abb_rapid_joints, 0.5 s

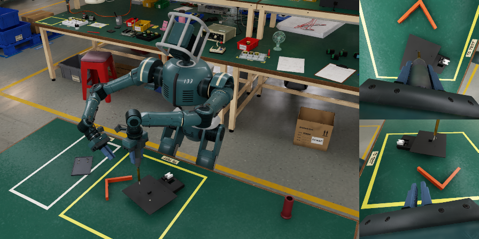R joints 49 56 -60 91 -63 60 -85, 481 -183 92, 7 79 -62, 98 6 19, 10. L joints 94 9 -84 58 -90 98 -50, 565 42 226, -1 -1 -100, -98 17 1, 37. Torso joints 351. Base. Camera 1550 816 1202, -74 -42 -53, -49 87 -1
T_ROB_R: MoveAbsJ [49.5,56.3,-60.2,90.7,-62.8,60.1,-85.2], vmax, fine, tool0;
T_ROB_R: g_MoveTo 10.0;
T_ROB_L: MoveAbsJ [94.3,8.8,-83.7,58.1,-89.5,98.1,-50.3], vmax, fine, tool0;
T_ROB_L: g_MoveTo 37.3;
Set_torso [351.3];
Set_base [0.0,0.0,0.0];

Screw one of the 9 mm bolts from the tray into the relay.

T_ROB_R: MoveAbsJ [62.9,55.7,-68.7,82.4,-87.4,77.6,-88.6], vmax, fine, tool0;
T_ROB_L: MoveAbsJ [92.0,8.3,-85.0,55.3,-91.1,95.4,-53.1], vmax, fine, tool0;
T_ROB_L: g_MoveTo 0.0;
Set_base [0.0,0.2,0.0];
